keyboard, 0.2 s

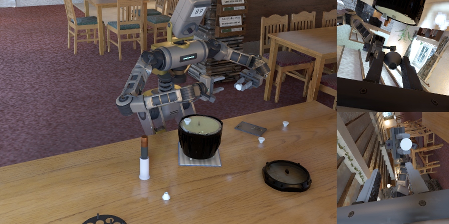R 266 680 1727, 79 0 61, 0 100 0, 46. L 369 719 1788, -68 20 -70, 73 14 -67, 31. Base. Camera 991, 1 44 90, 100 -2 0

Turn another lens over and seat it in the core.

L> a34 r17 s18 k7 e4 j1 x10
